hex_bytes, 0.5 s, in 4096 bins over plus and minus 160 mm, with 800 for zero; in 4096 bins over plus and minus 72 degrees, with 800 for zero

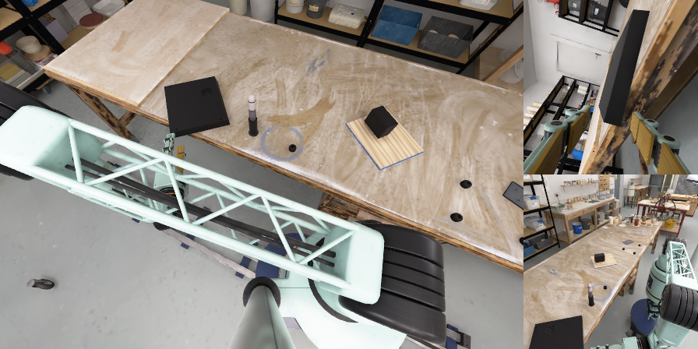R -382 766 504, -15 11 98, 16 98 -8, 74. Base. Head 0 65. Camera 803, 0 91 42, 100 0 0

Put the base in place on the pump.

77689E8F687C8148B594C800800800800800
